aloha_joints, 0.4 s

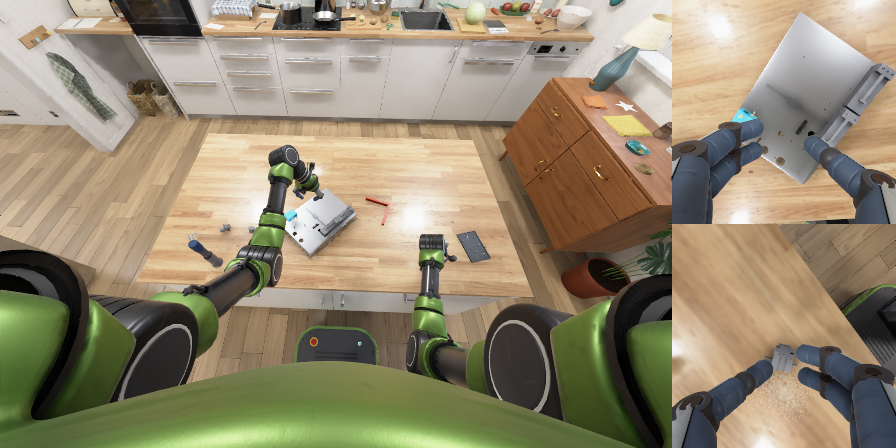R joints 14 -3 88 -25 -58 -158, 439 -379 66, -21 -14 -97, -83 55 10, 21, tips 0 -18 143, 12 19 146, -12 19 146. L joints -3 28 76 35 -100 83, 655 135 235, 19 6 -98, -25 -96 -11, 37, tips 0 27 146, 12 -27 147, -12 -27 147. Torso joints 749. Base. Camera 101 2 978, 50 2 -87, 4 -100 0
[-0.058, 0.482, 1.335, 0.617, -1.753, 1.441, 0.29, 0.000, 0.027, 0.146, 0.012, -0.027, 0.147, -0.012, -0.027, 0.147, 0.248, -0.050, 1.542, -0.438, -1.008, -2.752, 0.16, 0.000, -0.018, 0.143, 0.012, 0.019, 0.146, -0.012, 0.019, 0.146, 0.749, 0.000, 0.000, 0.000]

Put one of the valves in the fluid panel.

[-0.025, 0.460, 1.288, 0.837, -1.606, 1.924, 0.10, 0.000, 0.025, 0.146, 0.012, -0.024, 0.147, -0.012, -0.024, 0.147, 0.261, -0.049, 1.470, -0.452, -0.937, -2.729, 0.28, 0.000, -0.027, 0.146, 0.012, 0.025, 0.147, -0.012, 0.025, 0.147, 0.749, 0.000, 0.000, 0.000]
